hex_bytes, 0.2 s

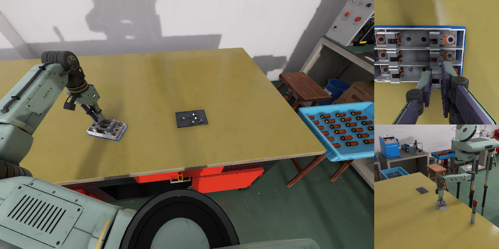R -387 477 438, 0 100 0, -97 0 22, 12. Base. Camera 541, 0 77 63, 100 0 0

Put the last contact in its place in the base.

7FE7F5836800800800FFA800800800
